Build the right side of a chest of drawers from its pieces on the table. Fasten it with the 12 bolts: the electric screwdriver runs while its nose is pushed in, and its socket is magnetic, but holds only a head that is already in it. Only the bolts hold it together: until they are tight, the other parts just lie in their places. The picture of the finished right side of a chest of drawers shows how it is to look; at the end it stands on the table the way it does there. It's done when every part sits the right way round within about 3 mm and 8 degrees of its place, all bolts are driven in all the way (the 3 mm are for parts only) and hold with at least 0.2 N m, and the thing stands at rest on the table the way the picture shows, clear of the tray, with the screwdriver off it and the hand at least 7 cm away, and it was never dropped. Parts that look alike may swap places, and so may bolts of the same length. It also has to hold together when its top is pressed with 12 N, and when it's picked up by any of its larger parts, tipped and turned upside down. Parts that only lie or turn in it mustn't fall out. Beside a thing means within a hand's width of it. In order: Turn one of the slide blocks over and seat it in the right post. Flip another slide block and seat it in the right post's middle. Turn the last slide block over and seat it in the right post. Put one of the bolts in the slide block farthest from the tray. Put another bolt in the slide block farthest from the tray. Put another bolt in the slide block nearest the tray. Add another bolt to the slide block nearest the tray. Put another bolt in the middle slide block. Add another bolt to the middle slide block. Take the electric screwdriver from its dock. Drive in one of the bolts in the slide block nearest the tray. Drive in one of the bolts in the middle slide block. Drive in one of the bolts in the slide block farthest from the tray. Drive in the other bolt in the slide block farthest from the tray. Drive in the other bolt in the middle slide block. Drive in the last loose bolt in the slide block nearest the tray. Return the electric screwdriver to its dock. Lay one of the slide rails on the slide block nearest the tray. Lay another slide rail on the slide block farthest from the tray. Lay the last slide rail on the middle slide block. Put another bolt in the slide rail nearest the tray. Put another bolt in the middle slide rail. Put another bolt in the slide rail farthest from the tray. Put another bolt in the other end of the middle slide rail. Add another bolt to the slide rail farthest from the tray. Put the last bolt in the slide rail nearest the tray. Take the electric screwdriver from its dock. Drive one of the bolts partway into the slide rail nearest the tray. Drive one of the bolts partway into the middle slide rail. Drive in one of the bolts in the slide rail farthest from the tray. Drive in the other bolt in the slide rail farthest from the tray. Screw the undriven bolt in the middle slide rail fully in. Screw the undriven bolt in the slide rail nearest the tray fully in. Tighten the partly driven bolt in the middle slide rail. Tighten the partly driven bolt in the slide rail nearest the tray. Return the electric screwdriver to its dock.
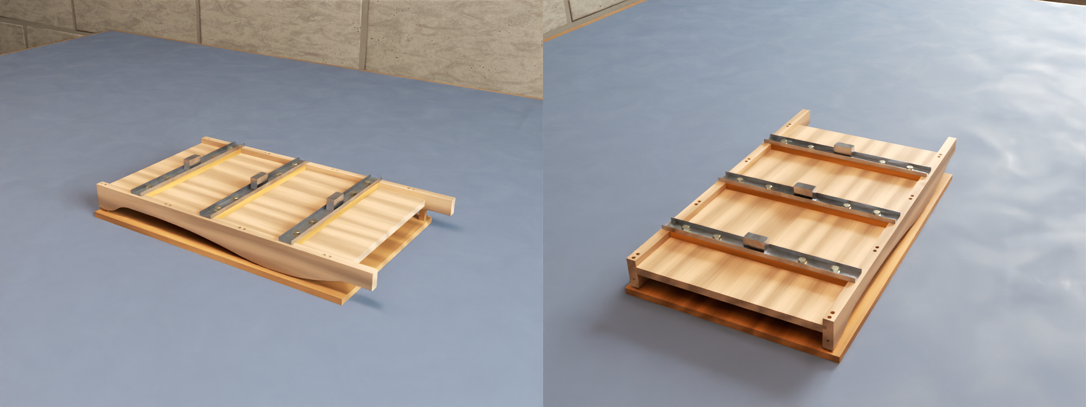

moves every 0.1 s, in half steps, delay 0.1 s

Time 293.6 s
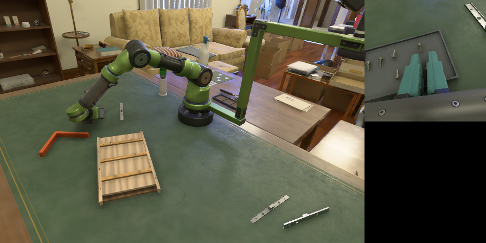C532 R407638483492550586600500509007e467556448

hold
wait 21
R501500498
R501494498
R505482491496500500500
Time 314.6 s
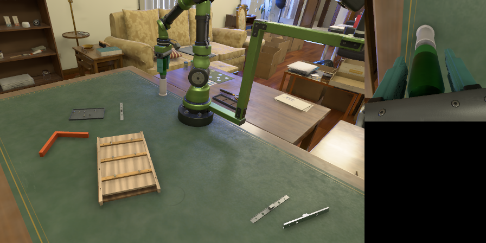C532 R481606549500600500457500410050e522510496

R500500500500500500462
hold
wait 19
R500494500
R500484500
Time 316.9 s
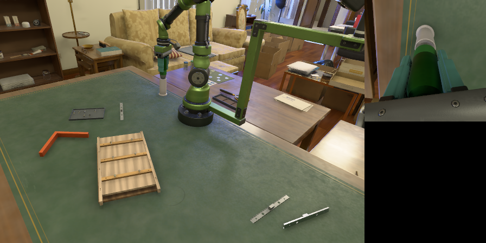C532 R481606549500600500457500410038e522510496

R499460502
R499432502
R500416500
R497408498
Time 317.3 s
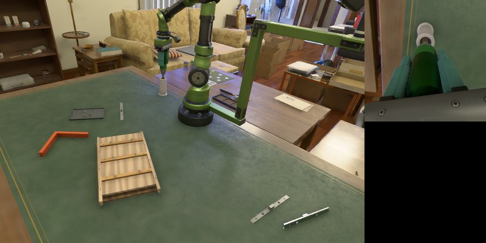C532 R481595549500600500457500410038e528510495

R485416486
R469432470
R453456449
R441476431
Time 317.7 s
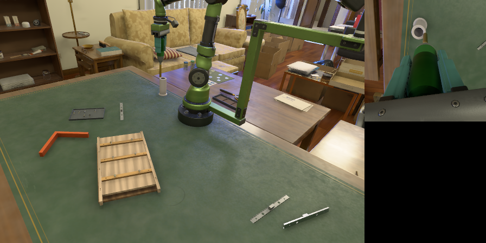C532 R477579545500600500457500410038e534510493

R438490420
R439496413
R446500410
R451502409
